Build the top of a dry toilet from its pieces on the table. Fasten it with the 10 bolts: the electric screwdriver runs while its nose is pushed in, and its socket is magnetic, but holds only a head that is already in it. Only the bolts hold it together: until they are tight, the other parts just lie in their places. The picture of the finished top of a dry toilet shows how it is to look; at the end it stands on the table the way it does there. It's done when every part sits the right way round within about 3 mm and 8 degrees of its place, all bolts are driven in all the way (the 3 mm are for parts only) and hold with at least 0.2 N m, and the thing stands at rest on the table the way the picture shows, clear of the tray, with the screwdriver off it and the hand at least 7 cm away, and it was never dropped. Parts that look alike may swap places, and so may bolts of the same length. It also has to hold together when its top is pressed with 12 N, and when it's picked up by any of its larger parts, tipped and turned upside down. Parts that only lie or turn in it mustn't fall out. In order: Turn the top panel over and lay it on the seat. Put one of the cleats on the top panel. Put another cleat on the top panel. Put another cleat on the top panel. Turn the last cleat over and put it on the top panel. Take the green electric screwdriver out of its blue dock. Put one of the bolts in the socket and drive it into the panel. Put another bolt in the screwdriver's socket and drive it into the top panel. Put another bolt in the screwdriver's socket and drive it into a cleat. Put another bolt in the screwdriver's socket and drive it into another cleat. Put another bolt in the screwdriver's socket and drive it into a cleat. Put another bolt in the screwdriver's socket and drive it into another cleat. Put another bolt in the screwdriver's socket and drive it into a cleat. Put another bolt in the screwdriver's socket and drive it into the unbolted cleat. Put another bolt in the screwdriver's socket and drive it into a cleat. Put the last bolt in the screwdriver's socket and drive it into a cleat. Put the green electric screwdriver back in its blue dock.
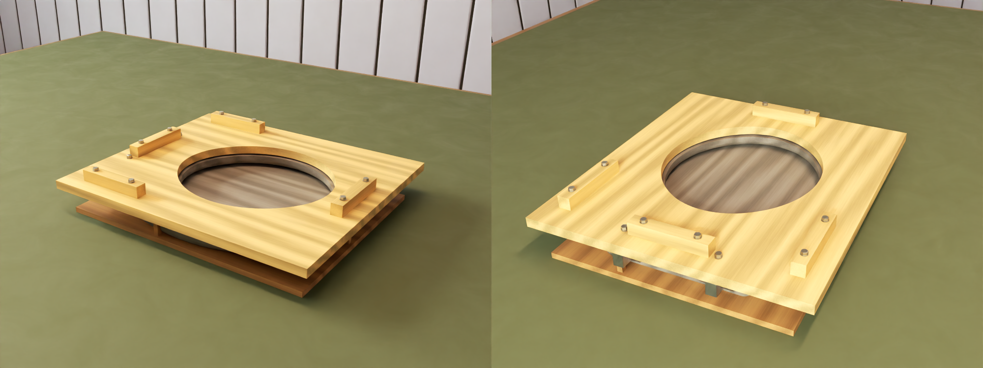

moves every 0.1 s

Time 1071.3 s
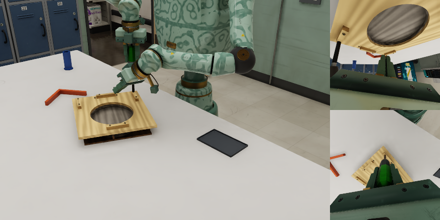C527 R468615571499600500598501481030e419539620 L454633540432568527446479418001e563595518

hold
hold
hold
hold
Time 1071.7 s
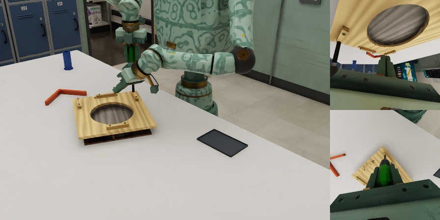C527 R468615571499600501598501481030e419539620 L454633540432568527446479418001e563595518

hold
hold
hold
hold
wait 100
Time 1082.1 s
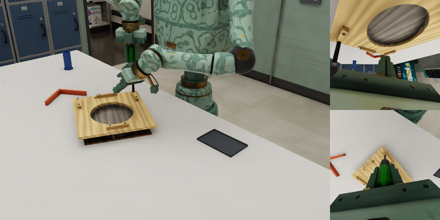C527 R468615571499600501598501481030e419539620 L454633540432568527446479418001e563595518

hold
hold
hold
hold
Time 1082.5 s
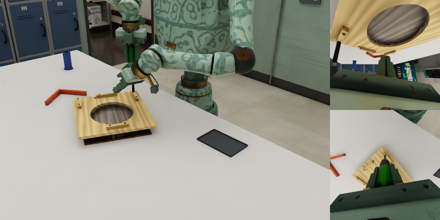C527 R468615571499600501598501481030e419539620 L454633540432568527446479418001e563595518

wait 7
R500502501
R500500501
R500498500
R501494500
